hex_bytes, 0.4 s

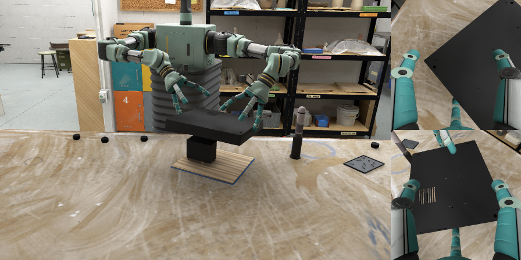R -13 394 1255, 60 65 -46, -79 38 -48, 142, tips 0 -82 147, 71 41 147, -71 41 147. L 168 404 1114, -57 78 -26, -68 -27 68, 142, tips 0 82 147, 71 -41 147, -71 -41 147. Base. Camera 641, 0 38 93, 100 -1 0

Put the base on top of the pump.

6FB8BE8F68367D78681178008008008008008007FF80D7FF7287889538067837DB101800800800800800800800800800800800800
